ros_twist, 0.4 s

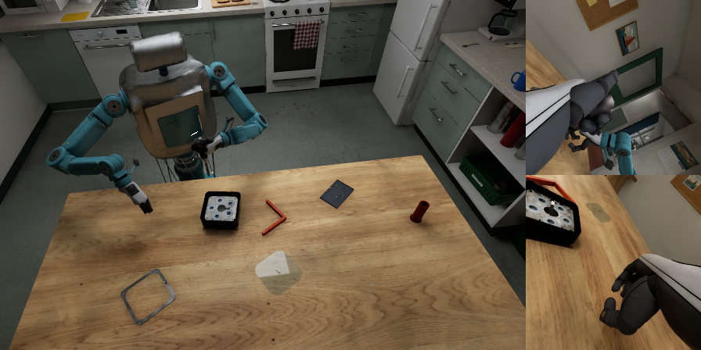R 479 -291 904, 0 0 -100, 97 26 0, 5, tips 18 32 106, 18 62 108, 6 43 74. L 459 -58 1147, -47 -82 32, -86 51 7, 0, tips 66 -95 79, 21 -31 69, 5 -32 60. Base. Camera 1350 -219 1902, -59 32 -75, 50 86 -3

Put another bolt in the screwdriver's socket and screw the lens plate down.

right_twist: {linear: {x: 0.000, y: 0.000, z: 0.000}, angular: {x: 0.00, y: 0.00, z: 0.00}}
right_gripper: {position: 0.005}
right_thumb: {thumb_x: 0.000, thumb_y: 0.000, thumb_z: 0.000}
right_index: {index_x: 0.000, index_y: 0.000, index_z: 0.000}
right_middle: {middle_x: 0.000, middle_y: 0.000, middle_z: 0.000}
left_twist: {linear: {x: 0.000, y: 0.000, z: 0.000}, angular: {x: 0.00, y: 0.00, z: 0.00}}
left_gripper: {position: 0.000}
left_thumb: {thumb_x: 0.000, thumb_y: 0.000, thumb_z: 0.000}
left_index: {index_x: 0.000, index_y: 0.000, index_z: 0.000}
left_middle: {middle_x: 0.000, middle_y: 0.000, middle_z: 0.000}
cmd_vel: {linear: {x: -0.008, y: -0.020}, angular: {z: 0.085}}
